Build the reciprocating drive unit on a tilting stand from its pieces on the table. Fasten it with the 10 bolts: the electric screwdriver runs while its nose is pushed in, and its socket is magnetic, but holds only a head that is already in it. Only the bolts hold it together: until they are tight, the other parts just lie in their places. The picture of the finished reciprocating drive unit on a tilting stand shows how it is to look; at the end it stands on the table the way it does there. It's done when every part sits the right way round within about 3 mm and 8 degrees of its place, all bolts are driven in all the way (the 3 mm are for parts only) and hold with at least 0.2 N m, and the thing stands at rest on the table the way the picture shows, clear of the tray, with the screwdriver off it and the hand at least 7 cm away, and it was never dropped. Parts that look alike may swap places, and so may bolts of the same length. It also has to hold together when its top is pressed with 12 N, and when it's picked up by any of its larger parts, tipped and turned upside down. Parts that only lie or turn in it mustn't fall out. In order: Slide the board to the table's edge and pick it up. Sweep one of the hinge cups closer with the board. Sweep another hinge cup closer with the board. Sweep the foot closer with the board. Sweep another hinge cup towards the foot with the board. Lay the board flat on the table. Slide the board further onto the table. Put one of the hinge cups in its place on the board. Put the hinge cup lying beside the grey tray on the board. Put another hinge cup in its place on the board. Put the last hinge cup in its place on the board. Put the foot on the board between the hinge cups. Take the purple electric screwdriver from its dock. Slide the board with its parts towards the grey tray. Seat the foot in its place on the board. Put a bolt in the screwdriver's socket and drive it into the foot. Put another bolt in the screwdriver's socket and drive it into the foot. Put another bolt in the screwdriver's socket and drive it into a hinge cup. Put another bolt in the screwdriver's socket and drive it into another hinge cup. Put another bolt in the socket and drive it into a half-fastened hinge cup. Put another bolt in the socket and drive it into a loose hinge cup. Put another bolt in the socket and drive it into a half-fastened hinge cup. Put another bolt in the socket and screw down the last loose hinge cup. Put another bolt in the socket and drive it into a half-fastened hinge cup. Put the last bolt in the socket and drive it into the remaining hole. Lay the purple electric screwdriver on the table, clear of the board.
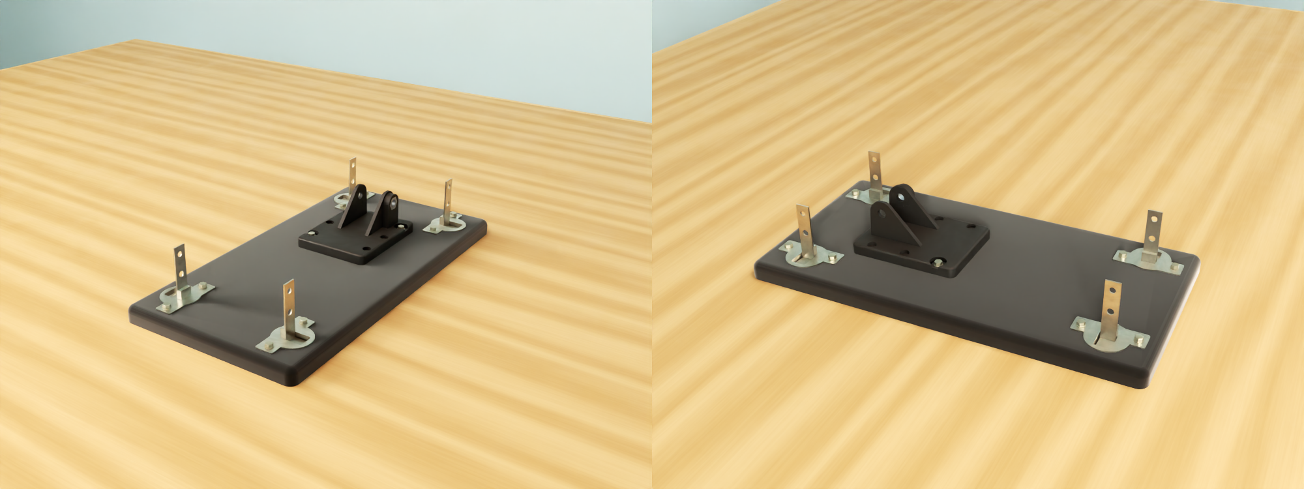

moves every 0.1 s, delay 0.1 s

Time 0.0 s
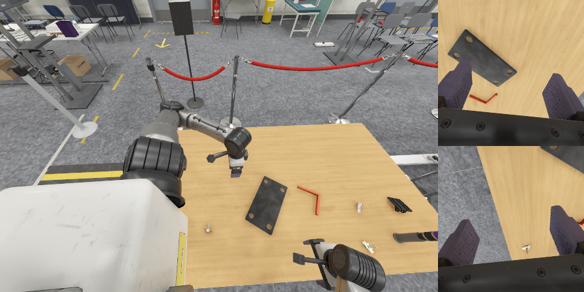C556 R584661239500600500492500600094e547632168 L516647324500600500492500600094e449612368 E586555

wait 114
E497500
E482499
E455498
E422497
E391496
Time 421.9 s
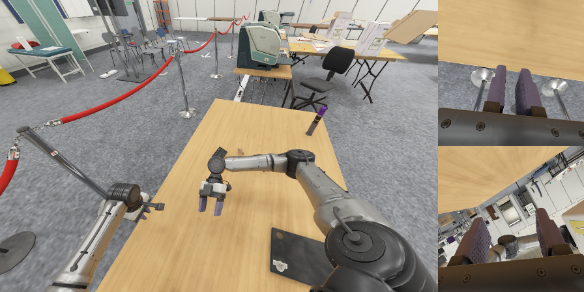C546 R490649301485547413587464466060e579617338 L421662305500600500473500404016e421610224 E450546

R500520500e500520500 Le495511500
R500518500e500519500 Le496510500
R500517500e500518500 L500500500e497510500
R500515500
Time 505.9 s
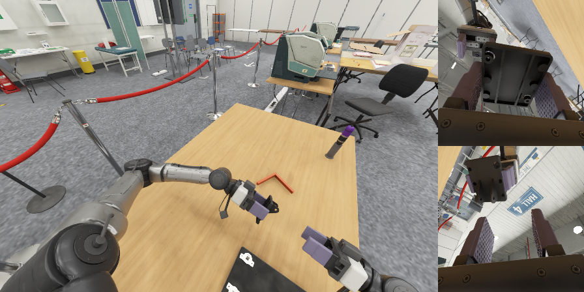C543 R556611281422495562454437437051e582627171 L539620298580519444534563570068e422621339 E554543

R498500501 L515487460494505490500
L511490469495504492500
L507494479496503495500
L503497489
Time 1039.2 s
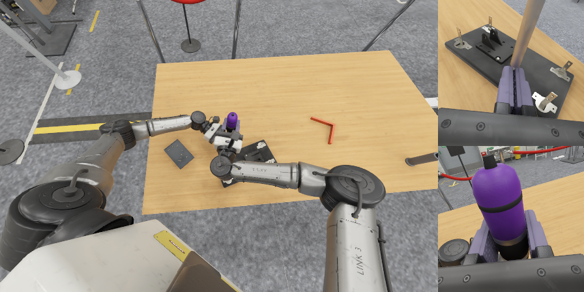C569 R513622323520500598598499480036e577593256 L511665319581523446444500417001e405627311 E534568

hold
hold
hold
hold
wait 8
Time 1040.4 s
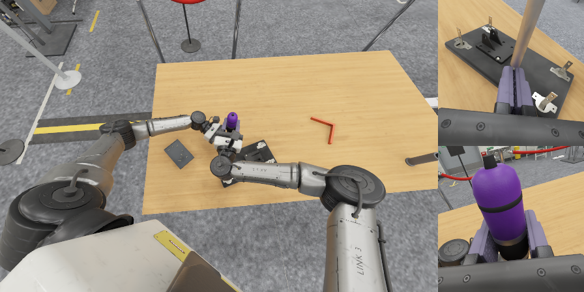C569 R513622323520500598598499480036e577593256 L511665319581523446444500417001e405627311 E534568

hold
hold
hold
hold
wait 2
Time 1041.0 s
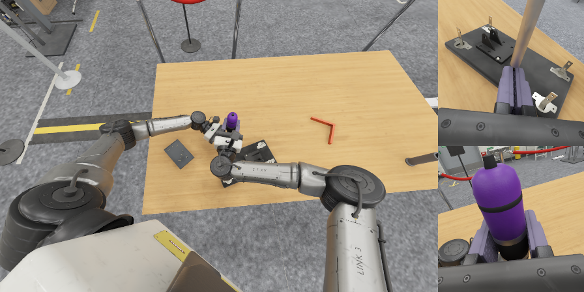C569 R513622323520500598598499480036e577593256 L511665319581523446444500417001e405627311 E534568

hold
hold
hold
hold
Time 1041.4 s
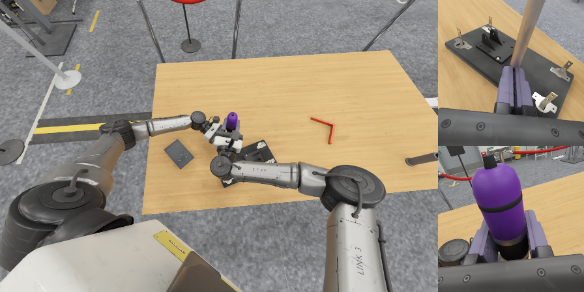C569 R513622323520500598598499480036e577593256 L511665319581523446444500417001e405627311 E534568

hold
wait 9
L500500501500500500514
L500500500500500500510
hold
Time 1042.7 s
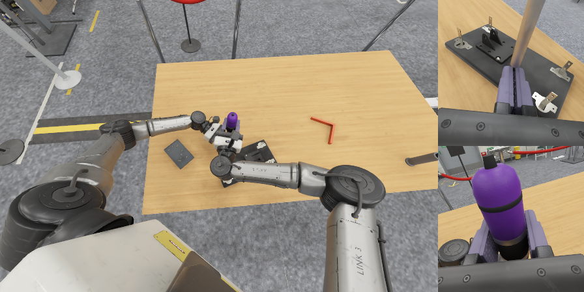C569 R513622323520500598598499480036e577593256 L511665319581523446444500417001e405627311 E534568

L500500500
hold
hold
hold
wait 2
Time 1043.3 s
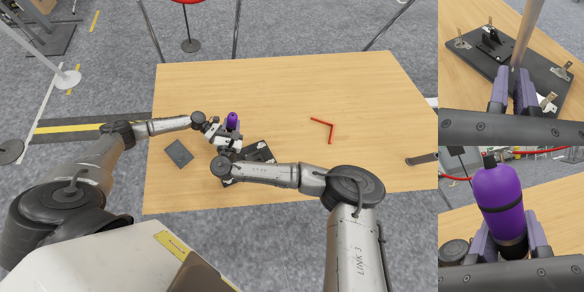C569 R513622323520500598598499480036e577593256 L511665319581523446444500417011e405627311 E534568

hold
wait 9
R500498501 L499501501
R500496500 L497501502
R502494499500499500500 L493502505
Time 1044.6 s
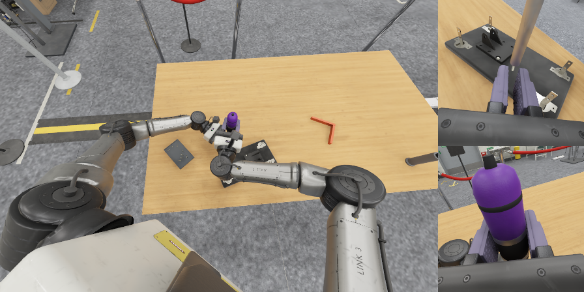C569 R513621323520500598598499480036e578593256 L511665319581523446444500417011e405627311 E534568

R506494499500497500500 L490503507
R512495497500492500500 L490503505502501502500
R518498494500488500500 L493502501503501504500
R524502490500484500500 L503501491505502506500
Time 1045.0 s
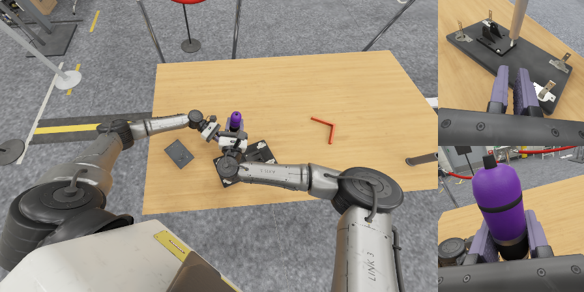C569 R516619322512500599599499488036e582590254 L507666321580526445443500418011e404626311 E534568

R527505488500481500500 L512502480507504508500
R529506487500480500500e539482468 L522503470510505511500
R530507487500480500500 L527503464511505512500
R530507487500479500500 L528502462511506513500
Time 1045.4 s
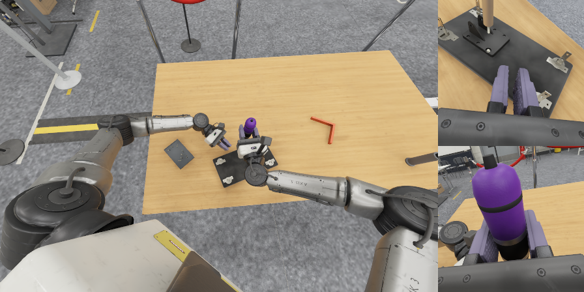C569 R527621317485500599599499515036e598583243 L513668311572543445439502421011e405623315 E534568

R530508485500479500500e530490463 L527503462511506513500
R530508485500479500500 L528503463511506513500
R529506485500480500500e522496465 L528504463510506513500
R529508486500481499500 L526505467509506512500
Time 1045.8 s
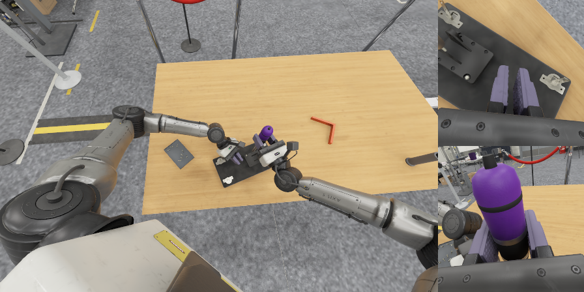C569 R540624310455500589589500545035e611579227 L525669294557564448431502427011e418619322 E534568

R526510487500482499500 L523508473508505510500e542497505
R520513490500486500500e505500489 L516512481506504507500
R514516494500491500500e502508493 L509517488504502505500
R506520496500495500500e499515496 L503521493502501503500
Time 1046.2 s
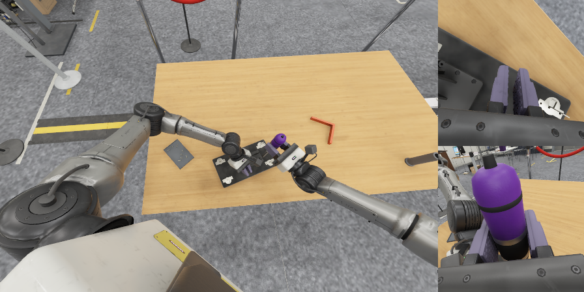C569 R550631305435500576576499565036e616579217 L535674283544576453426500432011e437619323 E534568

R502521498 L501520497
R501520500 L501516500
R500517501 L500512501
R499512501 L500507500
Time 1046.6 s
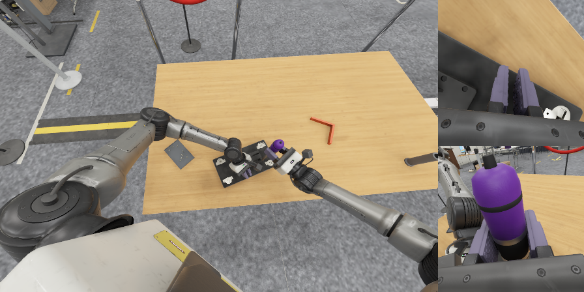C569 R549643306433500574574499567036e614588220 L533685284543577453427500432011e437625322 E534568

R499507500 L500504500
R500503500 L501503500
L501504500
hold
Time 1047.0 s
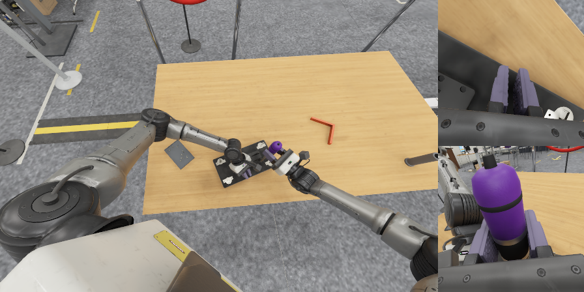C569 R549646306433500574574499567036e613591221 L533687284543577453427500432011e437626321 E534568

hold
hold
hold
hold
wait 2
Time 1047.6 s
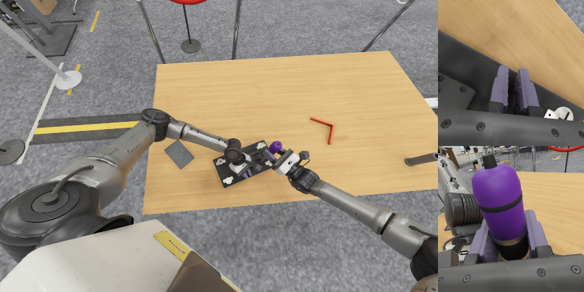C569 R549646306433500574574499567036e613591221 L533686284543577453427500432011e437626321 E534568

hold
hold
hold
hold
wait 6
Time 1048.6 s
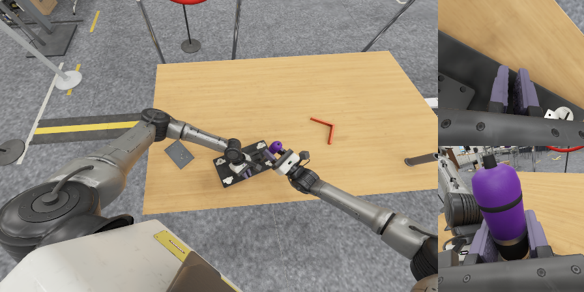C569 R549646306433500574574499567036e613591221 L533686284543577453427500432011e437626321 E534568

hold
hold
hold
hold
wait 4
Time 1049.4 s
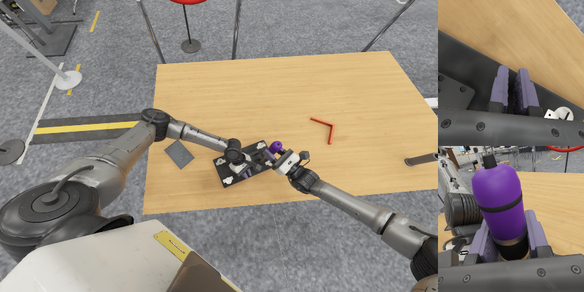C569 R549646306433500574574499567036e613591221 L533686284543577453427500432011e437626321 E534568

hold
hold
hold
hold
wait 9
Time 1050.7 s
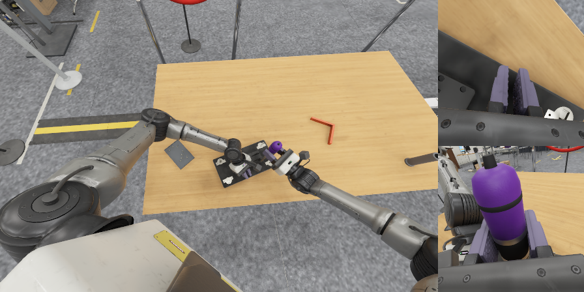C569 R549646306433500574574499567036e613591221 L533686284543577453427500432011e437626321 E534568

hold
hold
hold
hold
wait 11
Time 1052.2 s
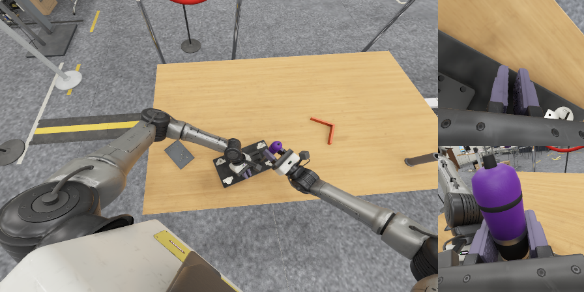C569 R549646306433500574574499567036e613591221 L533686284543577453427500432011e437626321 E534568

hold
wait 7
R501500499
R501501498
R501501498
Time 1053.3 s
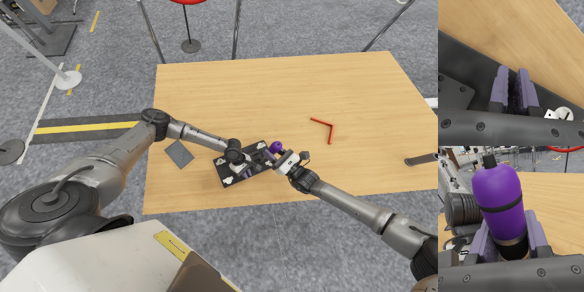C569 R549646306433500574574499567036e613591220 L533686284543577453427500432011e437626321 E534568

R501501499
R501501500
R501501500
R501501500
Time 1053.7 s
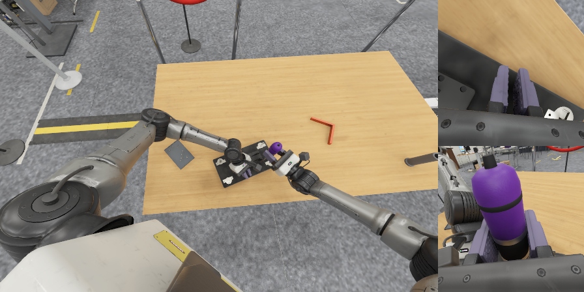C569 R549647305433500574574499567036e613592220 L533686284543577453427500432011e437626321 E534568

R500501501
R500501501
R501501500
R501501499
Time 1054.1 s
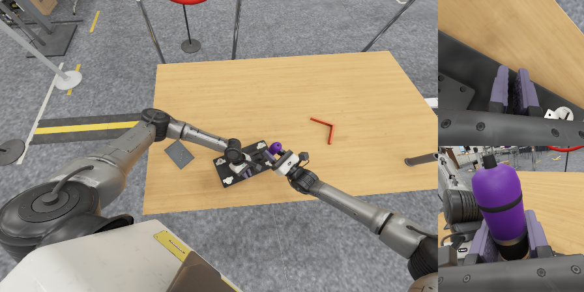C569 R549647306433500574574499567036e613592221 L533686284543577453427500432011e437626321 E534568

R500502499
R500499500 L501500500
hold
hold
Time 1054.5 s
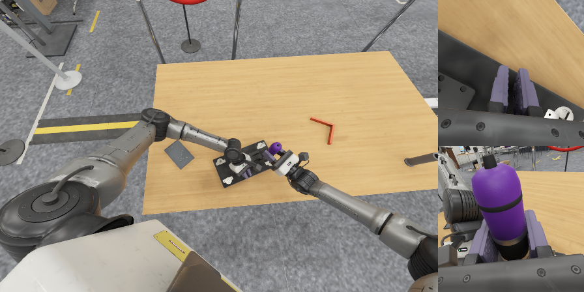C569 R549647305433500574574499567036e613592220 L533686284543577453427500432011e437626321 E534568

hold
hold
hold
hold
hold
L500500500
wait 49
R501498500
hold
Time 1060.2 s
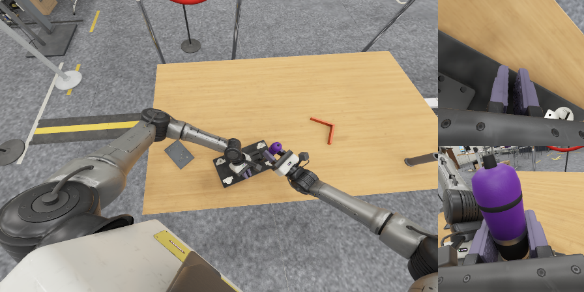C569 R549647306433500574574499567036e613592220 L533686284543577453427500432011e437626321 E534568

R502498501
R502499501
hold
hold
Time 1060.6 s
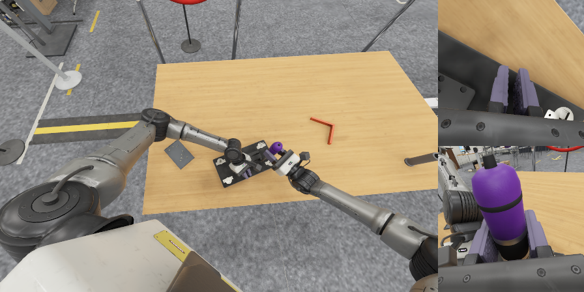C569 R550647306433500574574499567036e613592220 L533686284543577453427500432011e437626321 E534568

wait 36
R500500501
R500501501
R500501500
hold
R500501500
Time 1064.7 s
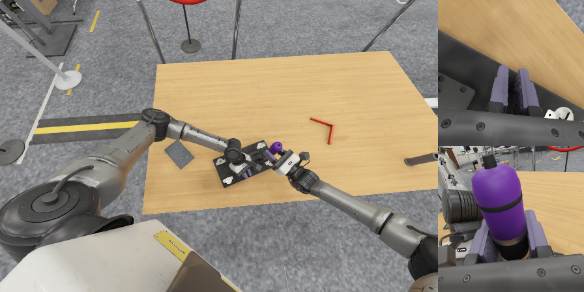C569 R550648306433500574574499567036e613592221 L533686284543577453427500432011e437626321 E534568

hold
R500501500
R500501500
R500502500
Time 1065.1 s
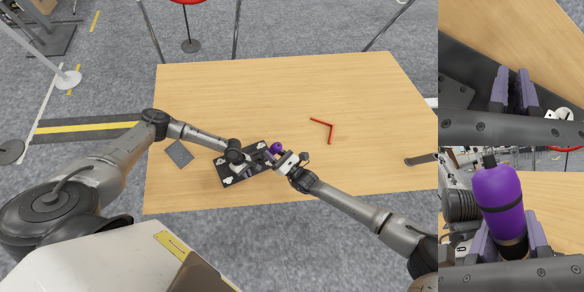C569 R550648306433500574574499567036e612592221 L533686284543577453427500432011e437626321 E534568

hold
R500501500
R500501500
R500501500
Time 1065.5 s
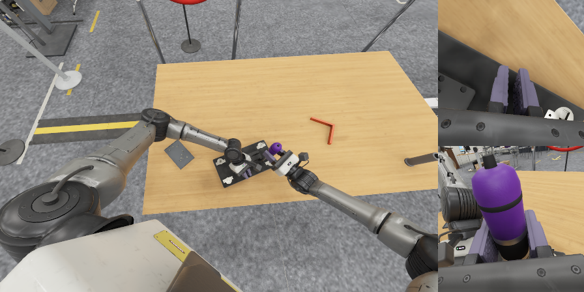C569 R550649306433500574574499567036e612593221 L533686284543577453427500432011e437626321 E534568

R500501500
R500501500
R500499500
hold
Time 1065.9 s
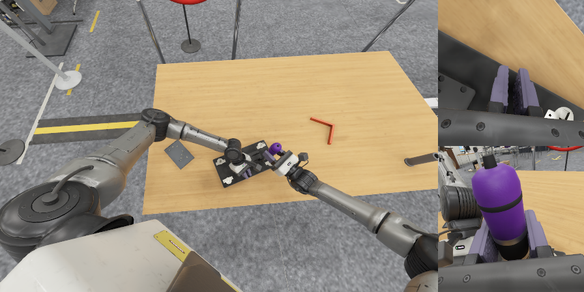C569 R550649306433500574574499567036e612593221 L533686284543577453427500432011e437626321 E534568

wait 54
L500501500
L500502500
L500503500
L500504500
hold
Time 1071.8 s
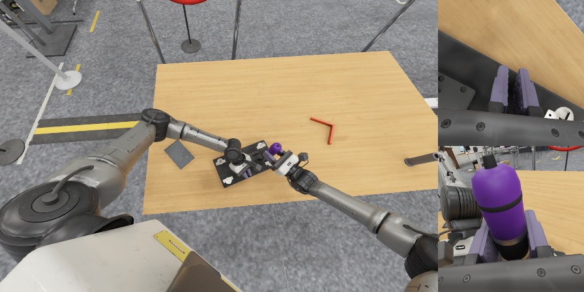C569 R549649306433500574574499567036e612593221 L533686284543577453427500432011e437626321 E534568

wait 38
R500500500
R500501500
R500503500
R500505500
hold
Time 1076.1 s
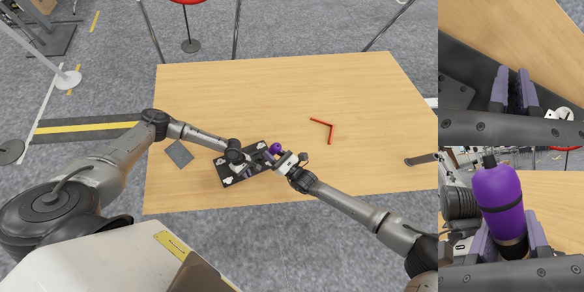C569 R550649306433500574574499567036e612593221 L533686284543577453427500432011e437626321 E534568

hold
R500503499
R500504499
hold
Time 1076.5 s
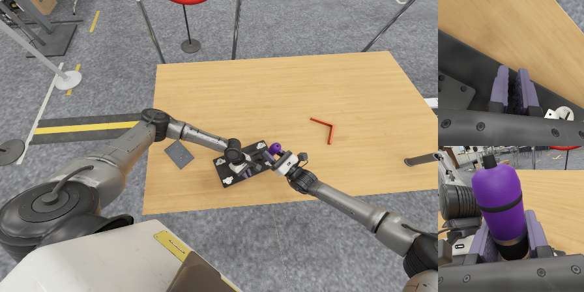C569 R550650306433500574574499567036e612594221 L533687284543577453427500432011e437626321 E534568

hold
hold
hold
R500504499
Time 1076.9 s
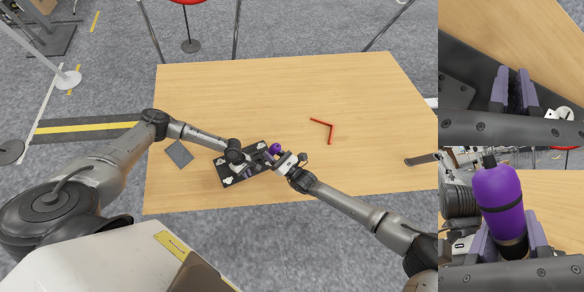C569 R550650306433500574574499567036e612594221 L533686284543577453427500432011e437626321 E534568

hold
hold
hold
hold
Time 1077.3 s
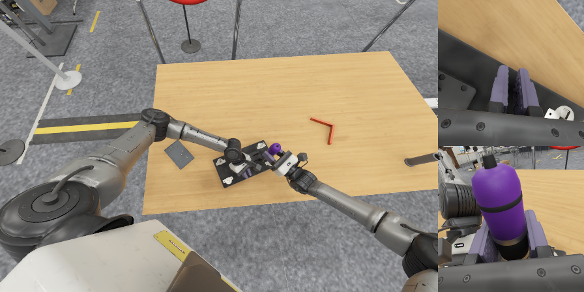C569 R550651306433500574574499567036e612594221 L533687284543577453427500432011e437626321 E534568

hold
hold
hold
R500504499
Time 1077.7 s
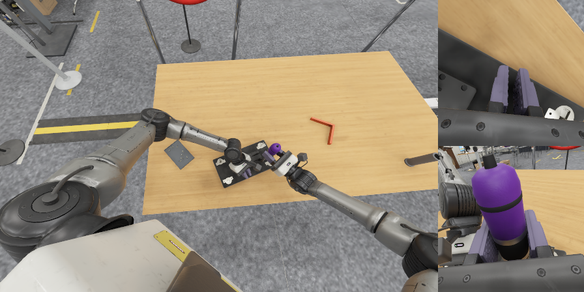C569 R550651306433500574574499567036e612594221 L533686284543577453427500432011e437626321 E534568

hold
hold
hold
hold
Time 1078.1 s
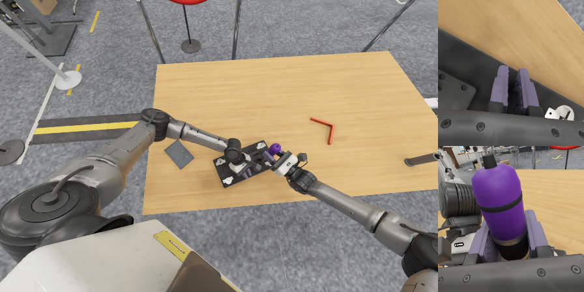C569 R550651306433500574574499567036e612594221 L533687284543577453427500432011e437626321 E534568

hold
R500504499
hold
R500503499
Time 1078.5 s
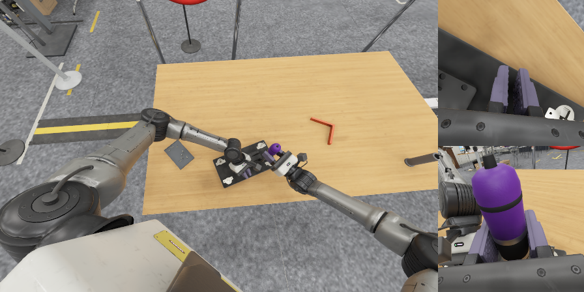C569 R550651306433500574574499567036e612594221 L533686284543577453427500432011e437626321 E534568

hold
R500503499
hold
R500504499
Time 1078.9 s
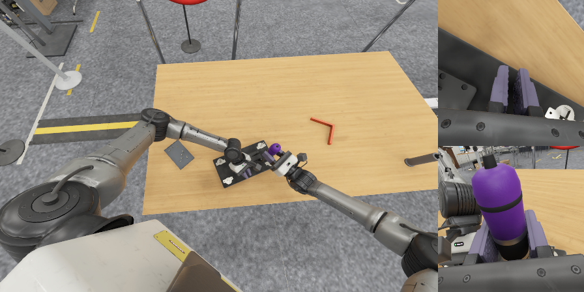C569 R549651306433501574574499567036e612594221 L533687285543577453427500432011e437626321 E534568

hold
hold
hold
hold
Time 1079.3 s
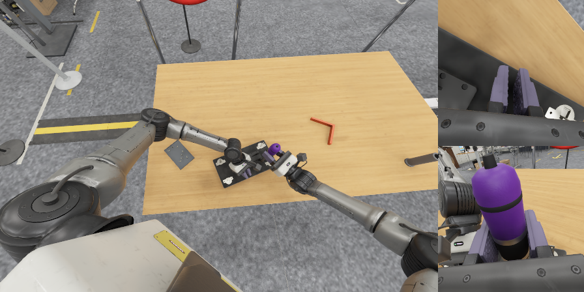C569 R550651306433501574574499567036e612594221 L533687285543577453427500432011e437626321 E534568

Re502531474
hold
hold
hold
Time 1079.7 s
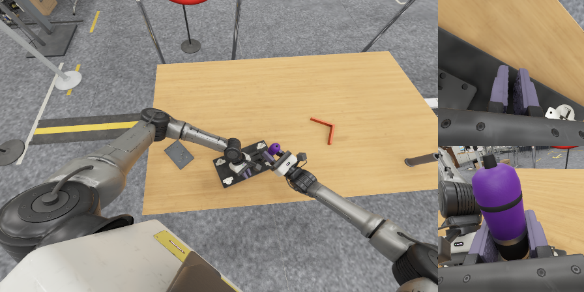C569 R549651306433500574574499567036e612601215 L533686285543577454427500432011e437626321 E534568

hold
hold
hold
hold
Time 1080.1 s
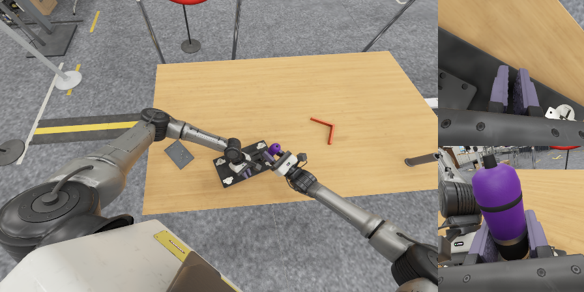C569 R549651306433500574574499567036e612601215 L533686285543577454427500432011e437626321 E534568

hold
hold
hold
hold
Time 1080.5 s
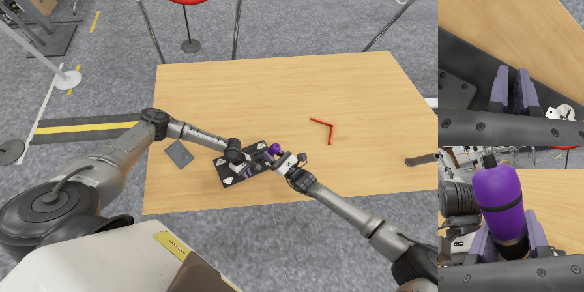C569 R549651306433500574574499567036e612601215 L533686285543577454427500432011e437626321 E534568

hold
hold
hold
hold
hold
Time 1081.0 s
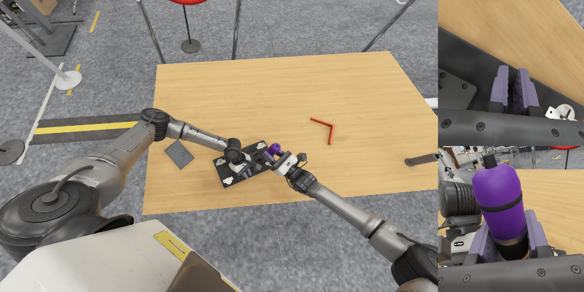C569 R549651306433500574574499567036e612601215 L533686285543577454427500432011e437626321 E534568

hold
hold
hold
hold
hold
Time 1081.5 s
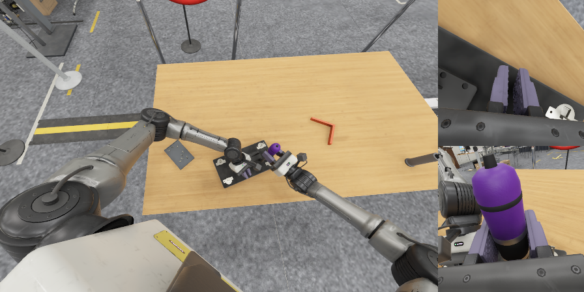C569 R549651306433500574574499567036e612601215 L533686285543577454427500432011e437626321 E534568

hold
hold
hold
hold
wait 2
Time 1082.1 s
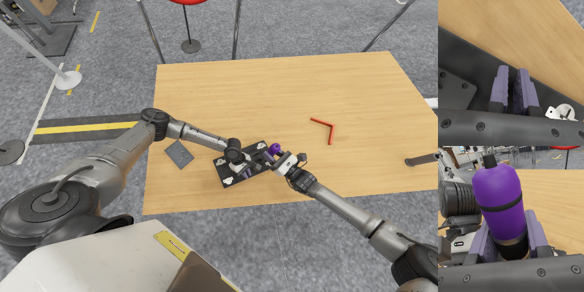C569 R549651306433500574574499567036e612601215 L533686285543577454427500432011e437626321 E534568

hold
R501503498500500500500
hold
hold
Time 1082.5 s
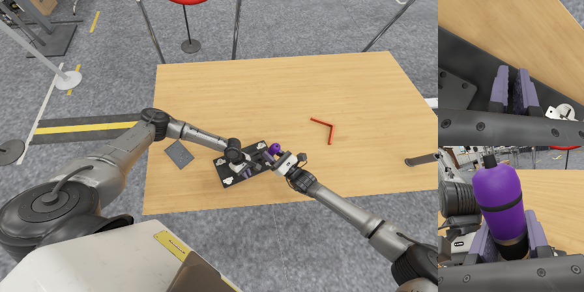C569 R549651306433500574574499567036e612601215 L533686285543577454427500432011e437626321 E534568

hold
hold
hold
hold
hold
